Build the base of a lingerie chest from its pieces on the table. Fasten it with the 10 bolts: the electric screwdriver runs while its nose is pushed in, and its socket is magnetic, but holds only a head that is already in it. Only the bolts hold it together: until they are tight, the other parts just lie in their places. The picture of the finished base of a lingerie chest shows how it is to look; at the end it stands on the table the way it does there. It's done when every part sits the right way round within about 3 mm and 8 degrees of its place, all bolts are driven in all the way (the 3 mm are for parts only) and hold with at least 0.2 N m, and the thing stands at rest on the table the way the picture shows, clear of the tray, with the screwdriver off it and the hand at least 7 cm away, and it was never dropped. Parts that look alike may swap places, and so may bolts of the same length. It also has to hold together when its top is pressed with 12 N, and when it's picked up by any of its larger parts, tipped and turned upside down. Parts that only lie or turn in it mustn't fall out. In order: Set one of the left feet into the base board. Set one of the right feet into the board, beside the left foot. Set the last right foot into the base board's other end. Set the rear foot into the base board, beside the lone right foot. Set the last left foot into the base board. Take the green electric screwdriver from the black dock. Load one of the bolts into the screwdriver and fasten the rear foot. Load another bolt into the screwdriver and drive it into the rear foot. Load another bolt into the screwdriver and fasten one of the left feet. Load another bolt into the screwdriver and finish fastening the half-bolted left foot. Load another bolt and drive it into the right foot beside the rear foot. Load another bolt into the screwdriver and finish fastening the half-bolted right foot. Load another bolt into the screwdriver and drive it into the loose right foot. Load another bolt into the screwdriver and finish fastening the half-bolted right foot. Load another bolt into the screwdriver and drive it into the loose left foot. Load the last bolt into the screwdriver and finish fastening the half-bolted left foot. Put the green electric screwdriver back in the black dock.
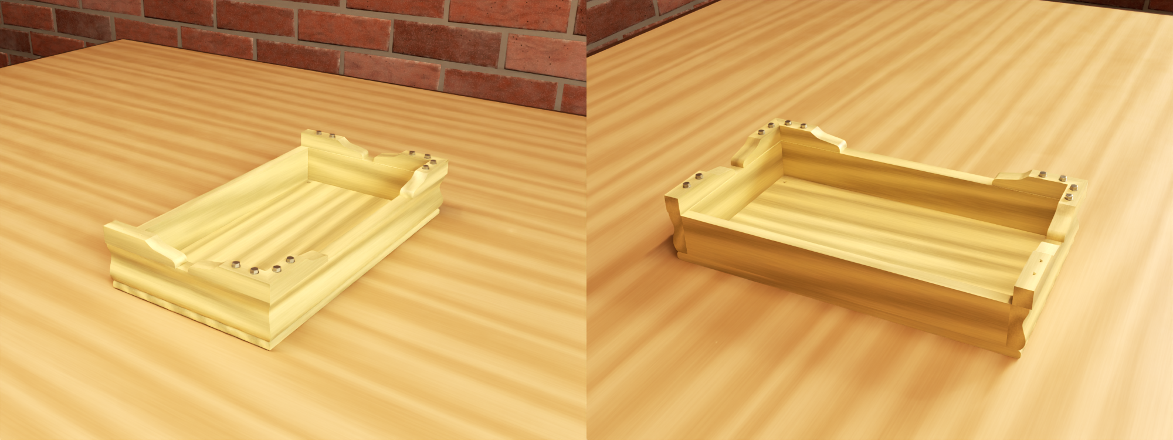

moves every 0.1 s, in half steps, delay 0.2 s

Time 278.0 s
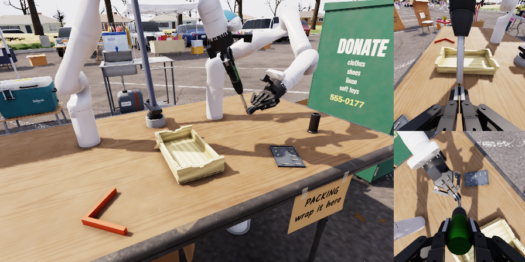C525 R531538444538591517488523403033e428455459 L548573452421550464457498590002e612492546

R502502501
hold
R502502501502506501500
R502502501510522503500
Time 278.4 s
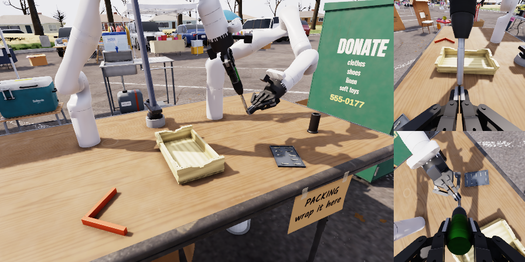C525 R531538444538591517488523403033e428455459 L549573452421550464457498590002e612491546

R500502500519542508500
R500504500524556511500e516508532
R499504502526562512500e523512550
R501502502526562512500e528518554
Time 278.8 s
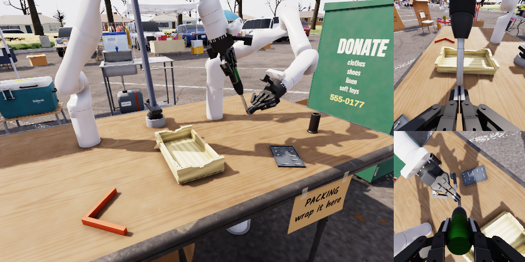C525 R531539444538591517467531411033e429455459 L548573452421550464457498590002e612491547

R501502502526562512500e530522553
R501502502526562512500e532526553
R499500502524556511500e530526546
R499500502514534508500
